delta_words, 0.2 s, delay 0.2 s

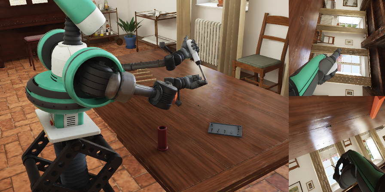R 309 556 1373, 97 -22 -6, 17 49 85, 0, tips 18 41 106, 19 53 108, 6 45 63, -10 43 56, -22 41 51. L 273 351 1481, 80 -59 9, -16 -36 -92, 0, tips 68 -94 79, 21 -36 79, 5 -30 68, -11 -28 65, -27 -34 70. Base. Camera 706, -2 41 91, 100 4 0

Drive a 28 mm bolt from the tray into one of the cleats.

R left 3 up 3 away 3t500513492i504484486r500500500l501500501 L up 1 tipaway 0t496499502i501499494m500498494r499498495l500499497 B500500500
